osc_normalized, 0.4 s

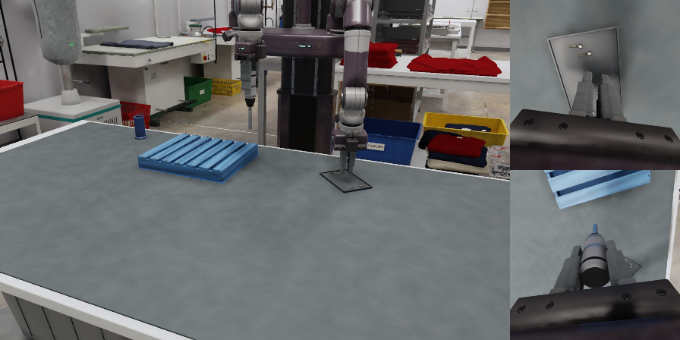R 473 6 283, 0 -1 -100, -100 9 0, 33. L 407 295 37, -11 -4 -99, -39 92 1, 12. Base. Camera 1628 515 532, -85 -36 -38, -39 92 0

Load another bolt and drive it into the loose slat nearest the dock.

[0.000, 0.000, 0.000, 0.000, 0.000, 0.000, 1.00, -0.015, -0.098, 0.002, -0.032, -0.081, -0.653, 0.75, 0.000, 0.000, 0.000]
